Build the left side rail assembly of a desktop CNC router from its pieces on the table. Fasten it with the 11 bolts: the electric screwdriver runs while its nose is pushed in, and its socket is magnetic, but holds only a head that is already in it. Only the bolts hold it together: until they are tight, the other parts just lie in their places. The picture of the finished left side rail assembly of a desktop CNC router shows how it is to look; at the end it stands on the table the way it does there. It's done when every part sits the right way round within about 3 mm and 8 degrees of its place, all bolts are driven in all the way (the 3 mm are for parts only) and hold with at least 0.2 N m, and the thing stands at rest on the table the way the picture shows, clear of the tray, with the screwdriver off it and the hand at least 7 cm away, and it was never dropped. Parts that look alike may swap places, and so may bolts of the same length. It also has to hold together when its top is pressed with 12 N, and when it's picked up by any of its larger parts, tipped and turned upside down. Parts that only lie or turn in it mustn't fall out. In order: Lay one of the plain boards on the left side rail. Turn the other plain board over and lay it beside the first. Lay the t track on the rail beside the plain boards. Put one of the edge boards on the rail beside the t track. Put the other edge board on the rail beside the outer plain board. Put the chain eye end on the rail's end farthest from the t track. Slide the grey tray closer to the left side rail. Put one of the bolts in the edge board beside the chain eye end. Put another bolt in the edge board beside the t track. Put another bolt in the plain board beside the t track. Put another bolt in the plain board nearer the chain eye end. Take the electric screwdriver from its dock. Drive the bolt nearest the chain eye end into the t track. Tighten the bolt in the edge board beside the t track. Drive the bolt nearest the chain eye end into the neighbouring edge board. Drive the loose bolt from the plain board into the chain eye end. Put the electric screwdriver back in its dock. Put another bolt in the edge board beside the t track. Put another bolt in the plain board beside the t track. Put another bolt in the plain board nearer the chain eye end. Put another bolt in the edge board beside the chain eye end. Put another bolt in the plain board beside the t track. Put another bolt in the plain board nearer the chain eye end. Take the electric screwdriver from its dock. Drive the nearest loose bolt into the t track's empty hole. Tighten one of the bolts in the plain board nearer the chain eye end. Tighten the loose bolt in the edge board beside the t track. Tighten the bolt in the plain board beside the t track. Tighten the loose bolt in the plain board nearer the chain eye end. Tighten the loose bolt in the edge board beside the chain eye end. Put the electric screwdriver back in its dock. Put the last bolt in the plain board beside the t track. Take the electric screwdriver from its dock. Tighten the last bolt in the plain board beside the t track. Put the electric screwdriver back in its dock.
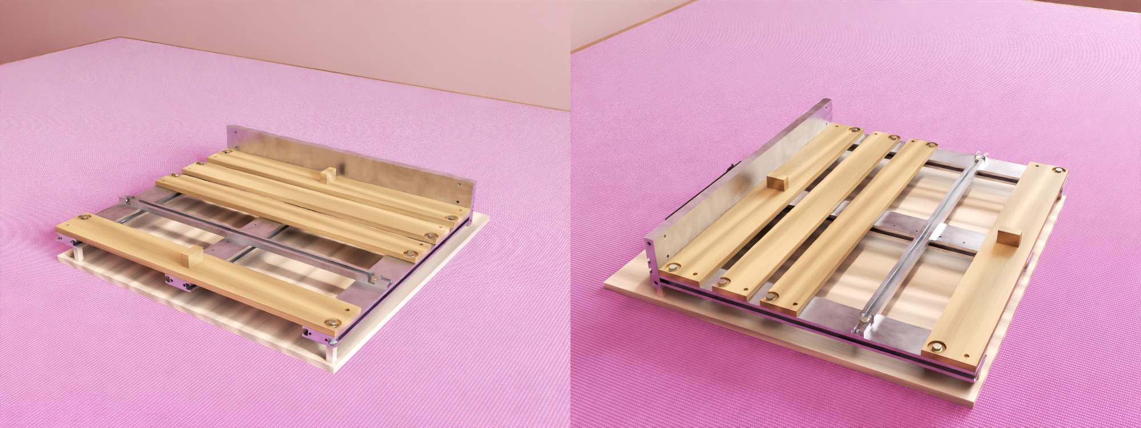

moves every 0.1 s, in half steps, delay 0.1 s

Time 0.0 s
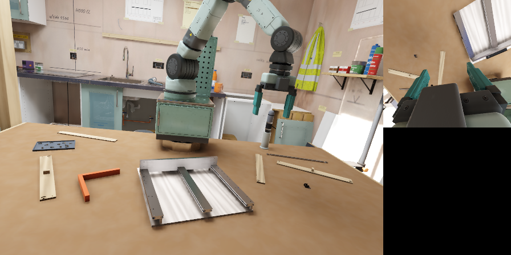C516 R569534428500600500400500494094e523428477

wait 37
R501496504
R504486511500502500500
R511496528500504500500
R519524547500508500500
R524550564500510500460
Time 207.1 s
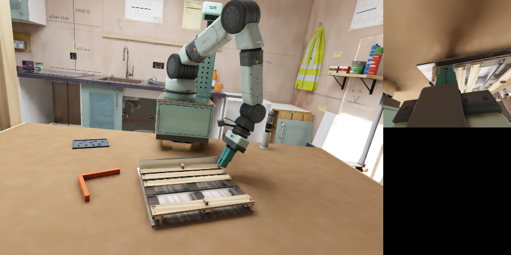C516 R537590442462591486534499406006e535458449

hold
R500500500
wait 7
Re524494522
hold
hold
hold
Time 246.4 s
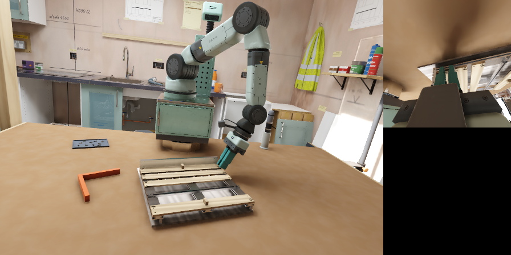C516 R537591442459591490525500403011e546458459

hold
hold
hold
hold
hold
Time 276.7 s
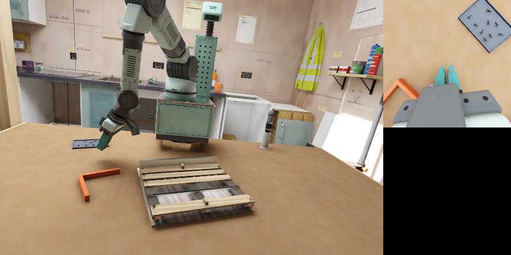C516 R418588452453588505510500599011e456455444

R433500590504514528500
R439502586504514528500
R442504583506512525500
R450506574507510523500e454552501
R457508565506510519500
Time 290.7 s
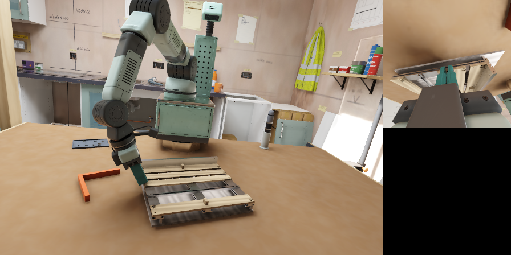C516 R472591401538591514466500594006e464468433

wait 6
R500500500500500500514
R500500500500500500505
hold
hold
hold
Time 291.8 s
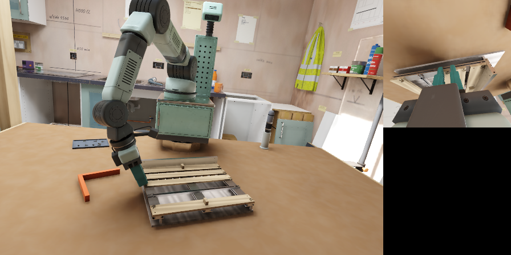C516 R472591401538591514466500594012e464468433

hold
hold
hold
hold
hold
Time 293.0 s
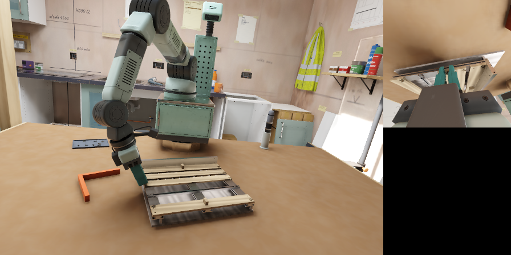C516 R472591401538591514466500594011e464468433

hold
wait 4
R500494500
R500478500
R492466507499502502500
R466470525496514514500
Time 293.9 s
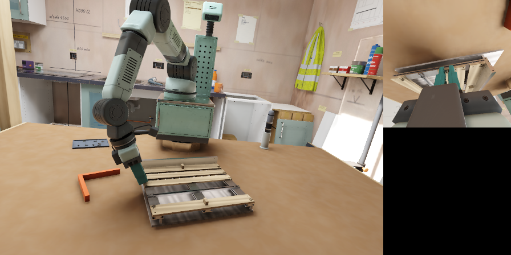C516 R472589401538591514466500594011e465466434

R438480544495528525500
R421492556493536531500
R412502562494538535500
R411504565499540536500
R410504567501540537500
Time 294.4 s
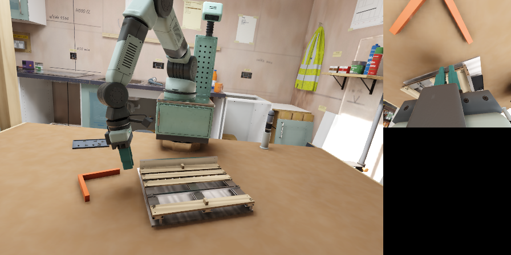C516 R456585413519598502491500600011e465454441

R411506571504540539500
R412506575505540538500
R411504578509540537500
R413504577513540536500
R409506578515540535500
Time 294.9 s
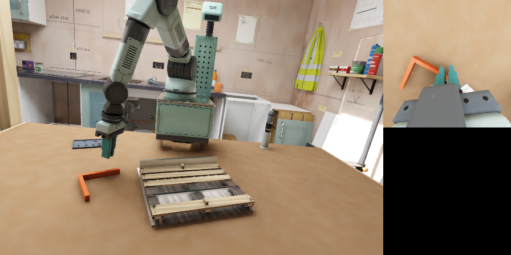C516 R432586432486599505528500596011e469453441

R411504578516540533500
R413502579520540531500
R418502580523540533500
R418504580525540532500
R421504577525538528500
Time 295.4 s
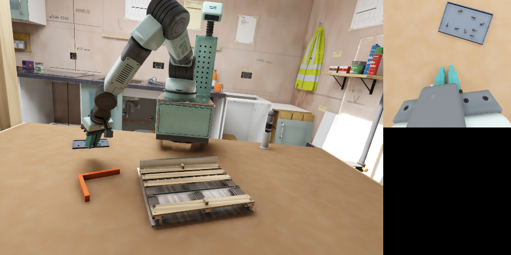C516 R408587454463588530562499578011e480471429

R424506573526536523500
R431510569525532520500
R444512561522528516500
R460512546518522511500
R474514531512514507500
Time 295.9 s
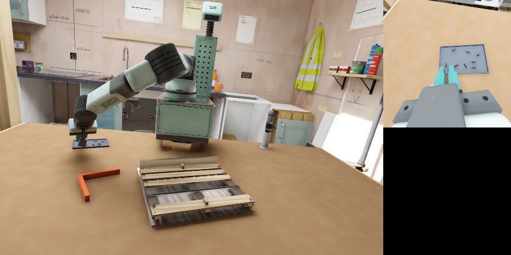C516 R389589472462570560584500554011e479505422

R486516517507506504500
R496510507502502501500
hold
hold
hold
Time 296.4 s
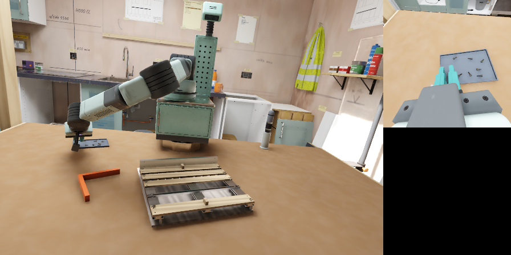C516 R385592477464564567588499548011e476514423

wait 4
R499506498501500502500
R497512497
R498518499499500502500
R498518501
R500514500
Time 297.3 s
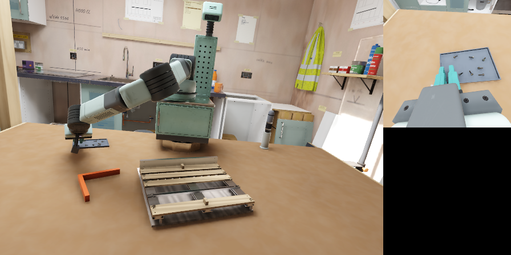C516 R385594477463564567588500548011e476516423

hold
hold
hold
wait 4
R500502500
hold
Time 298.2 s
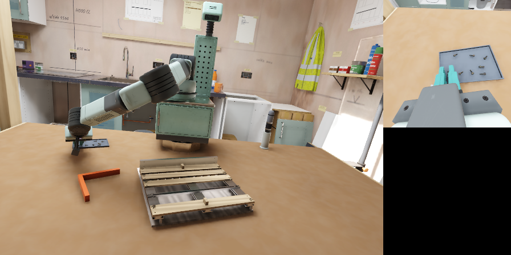C516 R385596477463564567588501548011e476518424

R500502500
R500502500
hold
R500502500
hold
R500502500
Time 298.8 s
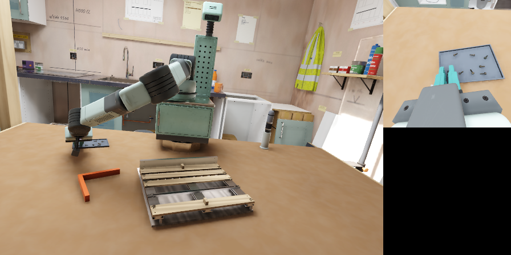C516 R385596477463564567588501548011e476518424

hold
R500502500
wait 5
Re487486500
R500502500500502500489
hold
R500502500500500500500
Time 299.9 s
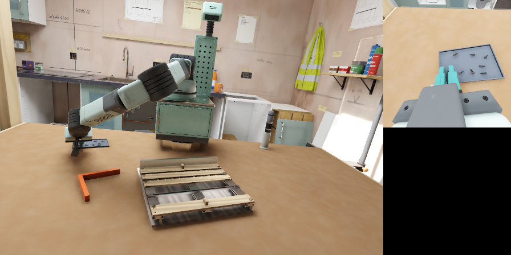C516 R385597477463564567588501547007e475517424

hold
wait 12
R503492495498498499500
R507476489495494497500
R520470469489486493500
R535478445481476487500
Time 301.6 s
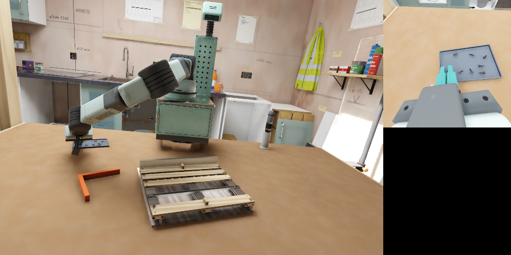C516 R386594476462566565587501549006e476513423

R550484424476468482500
R559488413475462479500
R563492412475462474500
R564496415475462472500
R568496416476460470500
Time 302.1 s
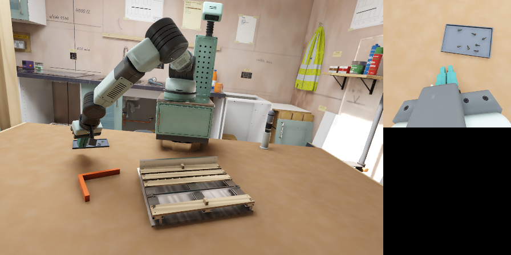C516 R399590456460583538569500573006e479483425

R572496421480460469500
R573494425482460468500
R576494427484462467500
R579494432487462464500
R586492438489460464500
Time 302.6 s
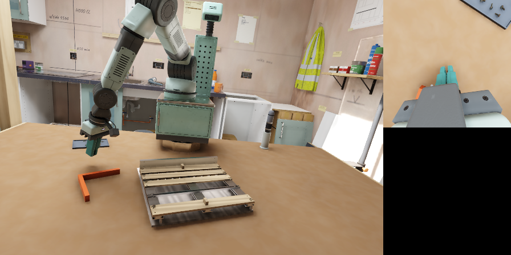C516 R419589435477597509537500593006e467458438

R590492445493460463500
R595494450495460462500
R597494455498460461500
R600494457501462462500
R597494462503462463500
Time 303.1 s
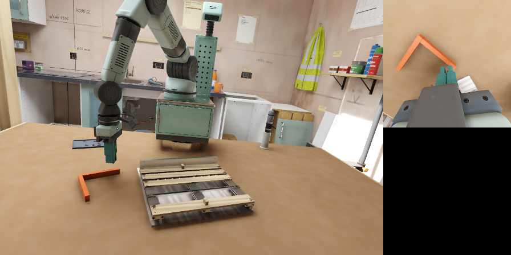C516 R443586420509600500500500600006e458453444

R589496469505466467500
R576500475506470471500
R563506479507474475500
R541512485505482484500
R524518490503490491500
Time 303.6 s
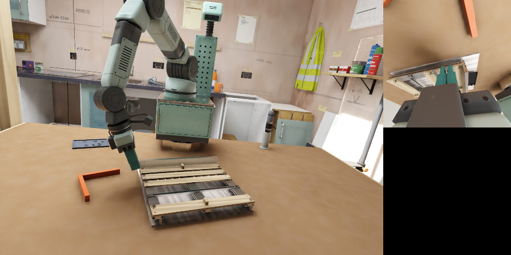C516 R465586412535593511470500595006e458459441

R510514497
hold
R500502500
hold
hold
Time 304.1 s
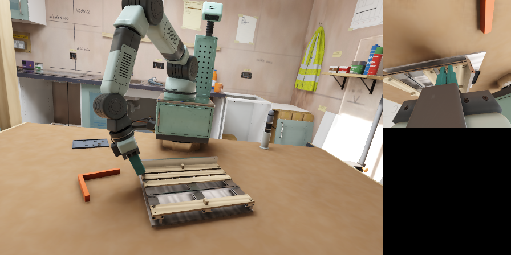C516 R468588411538591514466500594006e458462438

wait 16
R500504500
R502508499
R502508499
hold
hold
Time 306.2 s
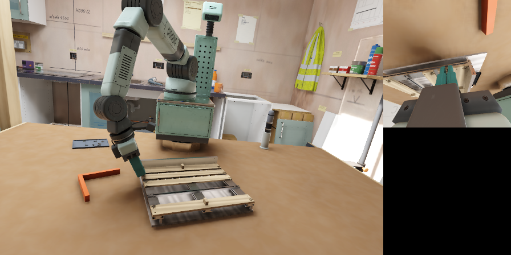C516 R468590411538591514466499594006e458464438

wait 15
R500502500
hold
hold
hold
R500502500
hold
R500502500
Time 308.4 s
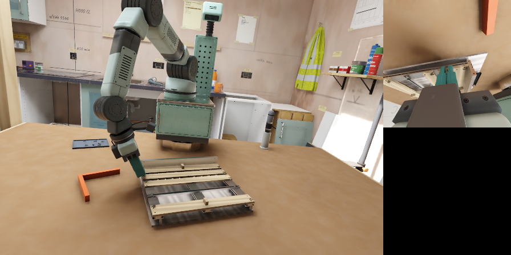C516 R468590411538591514466500594006e457464438

hold
hold
R500502500
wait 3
R500502500
hold
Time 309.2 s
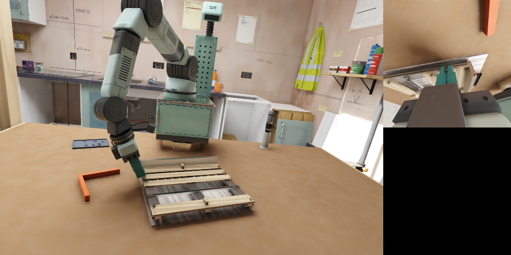C516 R468591411538591514466500594006e457464438

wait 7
R500502500
hold
hold
hold
hold
hold
hold
R500500500500500500515
R500500500500500500505
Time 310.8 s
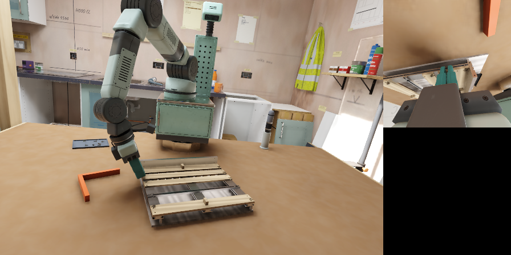C516 R468591411538591514466500594006e457465437

hold
hold
hold
hold
hold
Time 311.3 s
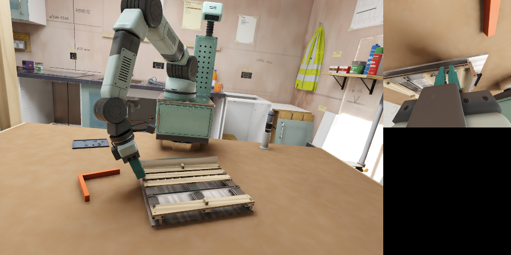C516 R468591411538591514466500594011e457465437

hold
hold
hold
hold
hold
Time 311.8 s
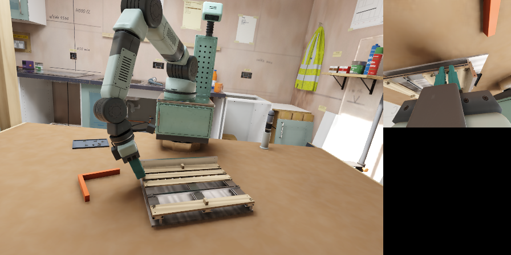C516 R468591411538591514466500594011e457465437

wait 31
R500498500
R501482502
R503464503
R523456508499494502500
R550454518499488502500
R575460527499484504500
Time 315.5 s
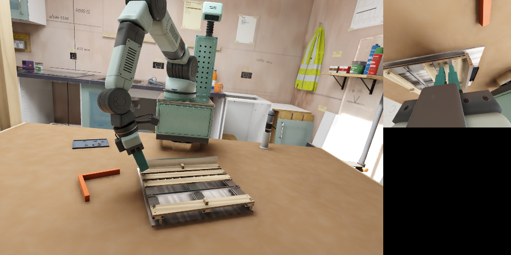C516 R472584412537592515463500593011e460459440

R587468532497480505500
R559482522499486502500e532474509
R524494509e490492509
R502500501e465504509
R502500501500500500540e465504509
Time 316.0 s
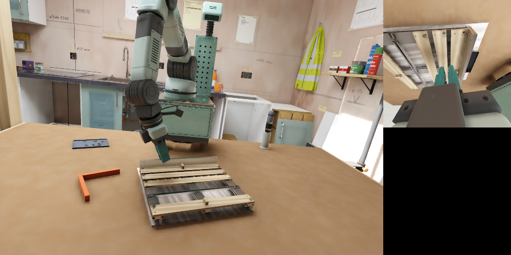C516 R486578418533593518453500588011e468450443

R535490512499492502540
R573478526497484505540
R593474530497478505533
R594478532497478505500
R597478537495478506500e569472514
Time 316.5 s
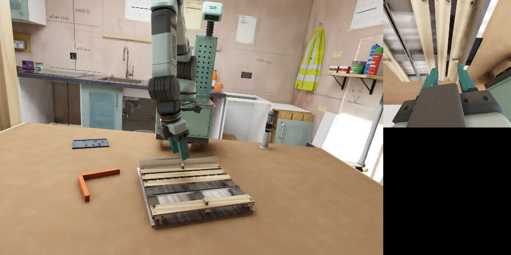C516 R501574423527594520443500582051e474446445

R596476540495478506500
R595476544495476506500
R594478548495476506500
R590476554495476504500
R587476557495476504500
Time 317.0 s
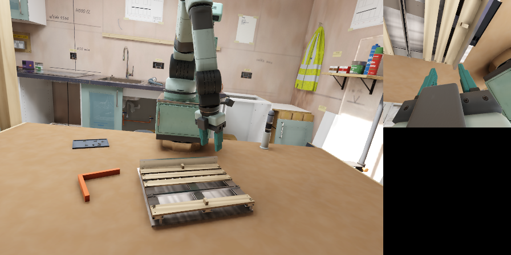C516 R527568435518596520427499568054e494438451

R581476561495476504500
R581476565495476504500
R579476568495476504500
R576478571495476504500
R572478572495476504500
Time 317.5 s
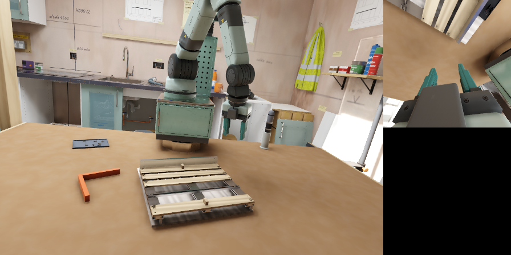C516 R549561452510598518413500550054e512432463

R573476576494476502500
R572476578494478502500
R570476583494478502500
R568478584494478502500
R568478584494478502500
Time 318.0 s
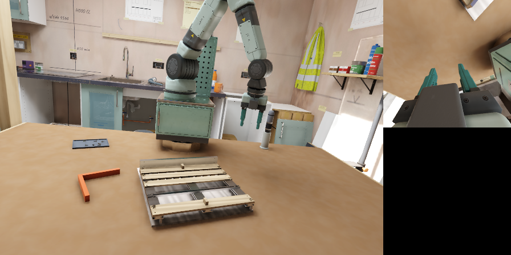C516 R568555473504599514405499530054e525428479

R566480584494480502500
R562480586494480500500
R561478588496478499500
R557478585496480501500
R559480589494480500500
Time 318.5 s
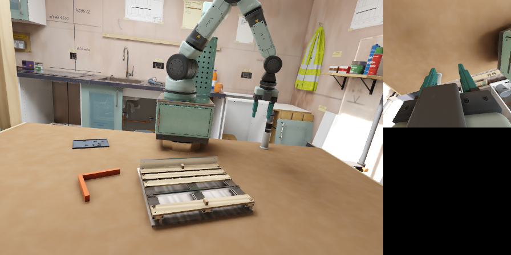C516 R585549496500600509401500511054e533427494

R556480587494482500500e526508536
R556480587496482499500e527514521
R556480585496482499500e530518516
R554484582496482499500e534522517
R550486575496482499500
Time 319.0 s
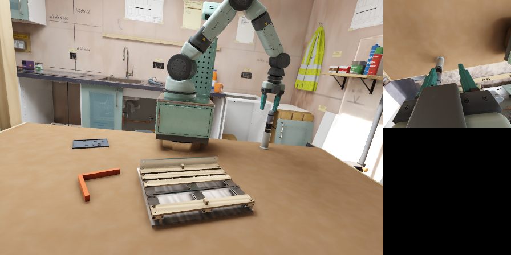C516 R600544520499600503400500493054e541430503

R543492566496484499500e534522521
R537498558498488499500
R526506536498494499500
R515512523499496498500e515512521
R507510510500498500500
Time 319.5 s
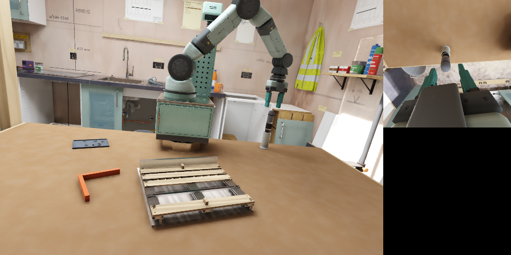C516 R610543534500600499402500483054e549435509

R501504504500498500500
hold
R500500500
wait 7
R500512500
R501530502
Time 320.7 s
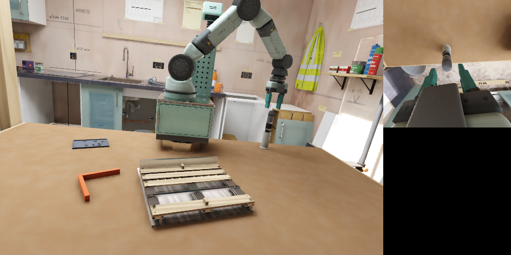C516 R610544535500600499402500482054e550436511

R503544503500502500500
R502546501
R502546499
R500546500
R501546502
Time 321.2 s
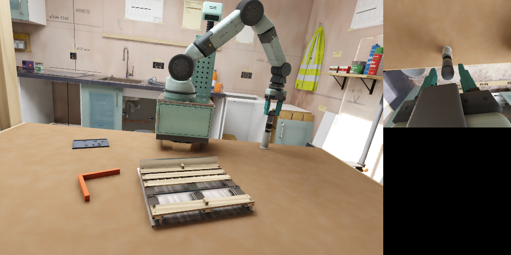C516 R611555535500600499402500482054e555441512

R500546500
R500536500
R500516500
hold
hold
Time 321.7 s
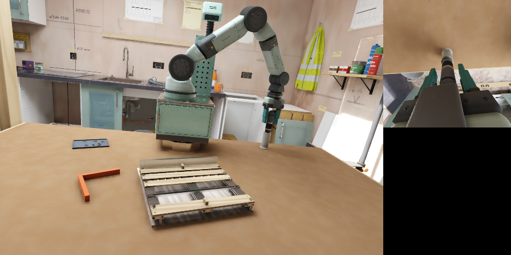C516 R611564535500600499402500482054e560446513

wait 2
R500500500500500500460
R500500500500500500460
R500500500500500500460
R500500500500500500460
hold
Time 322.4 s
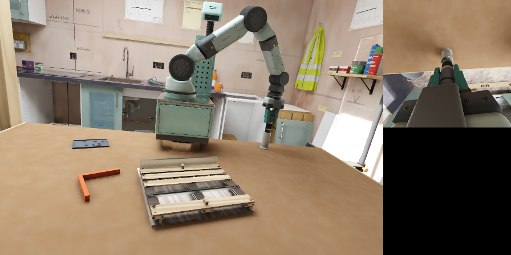C516 R610564535500600499402500482031e559446513

hold
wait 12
R500492500
R501476502
R501456502
R500430500
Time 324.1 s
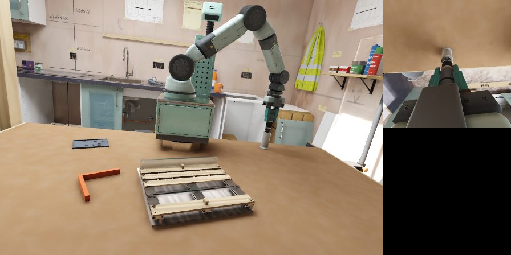C516 R610561536500600499402500482031e559445513

R502412499
R502402499e457460482
R490416488e459464469
R468452456
R447486430
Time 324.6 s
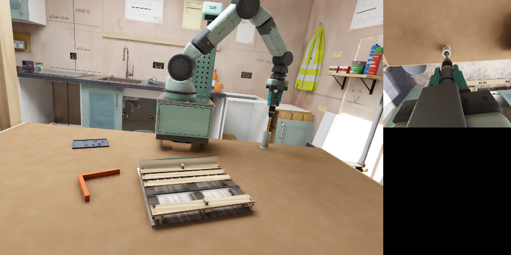C516 R609539533500600499402500482031e548435509

R435502419
R432508416
R432508416
R432508416
R435508417
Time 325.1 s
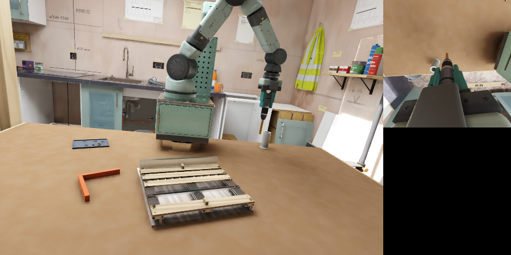C516 R592541512500600500402500482031e535426500

R434510416
R432512416
R431512419
R432510421
R432508421
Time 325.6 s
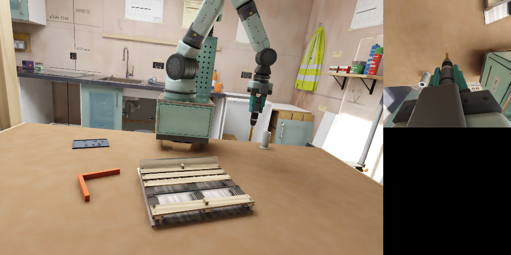C516 R574544489500600500402500482031e523422493

R433510418
R435510417
R432508416
R432508416
R432510416
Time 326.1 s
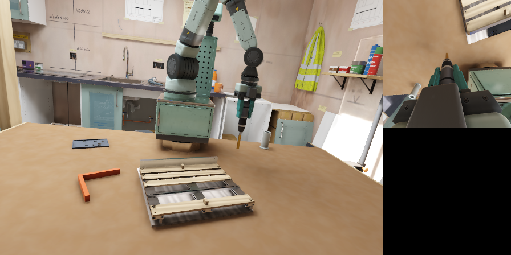C516 R556547467500600500402500482031e514421486

R434512416
R440514422
R445512431
R456510445
R468508457
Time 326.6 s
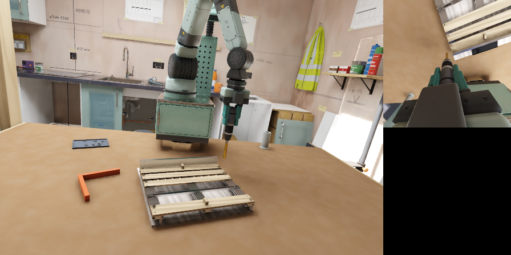C516 R539551447500600500402500482031e506423476

R479510471
R486510483
hold
R499500498
hold
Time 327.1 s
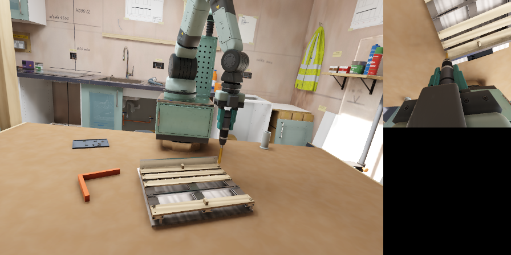C516 R535553441500600500402500482031e505425471

R500498500
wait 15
R500502500
R502506499
hold
hold
R500496500
